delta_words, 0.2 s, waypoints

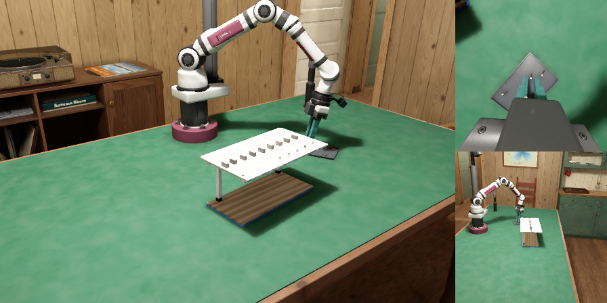R 276 541 1278, -21 98 -4, -17 0 98, 12. Camera 570, 0 41 91, 100 0 0

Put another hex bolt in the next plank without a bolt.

R left 1 down 3 near 1 ccw 1
